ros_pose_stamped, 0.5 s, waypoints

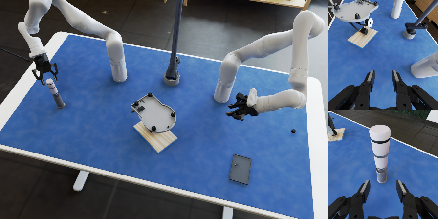R 313 -647 147, 59 49 -64, 64 -77 0, 58. L 321 372 229, -17 -68 -71, -98 13 11, 39. Camera 1166 220 1309, -57 -13 -81, -24 97 2
right_pose: {position: {x: 0.3131, y: -0.6471, z: 0.1470}, orientation: {x: -0.851, y: -0.310, z: -0.398, w: 0.143}}
right_gripper: {position: 0.0585}
left_pose: {position: {x: 0.3206, y: 0.3719, z: 0.2292}, orientation: {x: 0.624, y: -0.682, z: 0.210, w: 0.318}}
left_gripper: {position: 0.0386}

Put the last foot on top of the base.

right_pose: {position: {x: 0.3132, y: -0.6471, z: 0.1470}, orientation: {x: -0.851, y: -0.310, z: -0.399, w: 0.144}}
left_pose: {position: {x: 0.2626, y: 0.5578, z: 0.1818}, orientation: {x: 0.699, y: -0.683, z: 0.104, w: 0.183}}
